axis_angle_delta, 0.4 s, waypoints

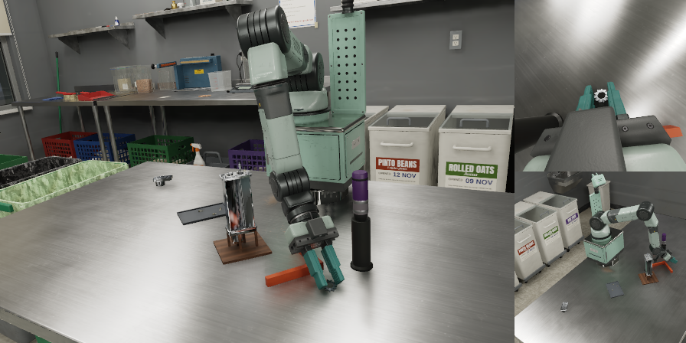R 487 228 22, 45 56 -69, 78 -62 1, 27. Camera 1164 505 480, -81 -50 -29, -50 86 -9

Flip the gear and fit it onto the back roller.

position: 0.0 0.0 0.0; gripper: 4.0
